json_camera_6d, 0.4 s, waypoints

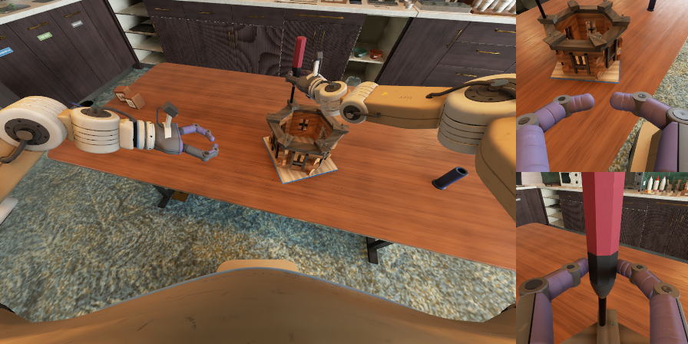R 139 -357 622, -27 -68 68, 96 -20 18, 23, tips 0 -20 145, 0 20 146. L -112 -79 464, 79 -1 61, 41 75 -52, 15, tips 0 16 130, 0 -15 130. Base. Head 0 55. Camera 605, 0 -57 -82
{"right": {"position": [0.139, -0.357, 0.622], "rotation": [-0.010, -0.701, -0.713, 0.963, -0.200, 0.183], "gripper": 0.023, "thumb": [0.000, -0.020, 0.145], "index": [0.000, 0.020, 0.146]}, "left": {"position": [-0.112, -0.079, 0.464], "rotation": [0.455, -0.664, -0.593, 0.412, 0.748, -0.521], "gripper": 0.015, "thumb": [0.000, 0.016, 0.130], "index": [0.000, -0.015, 0.130]}, "base": [0.000, 0.000, 0.000], "head": [0.000, 0.961]}

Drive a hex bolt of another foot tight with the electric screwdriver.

{"right": {"position": [0.138, -0.361, 0.615], "rotation": [-0.017, -0.711, -0.703, 0.962, -0.202, 0.182], "gripper": 0.008, "thumb": [0.000, 0.005, 0.133], "index": [0.000, -0.018, 0.125]}, "left": {"position": [-0.112, -0.079, 0.465], "rotation": [0.456, -0.664, -0.593, 0.412, 0.748, -0.521], "gripper": 0.015, "thumb": [0.000, 0.016, 0.130], "index": [0.000, -0.015, 0.130]}, "base": [0.000, 0.000, 0.000], "head": [0.001, 0.961]}
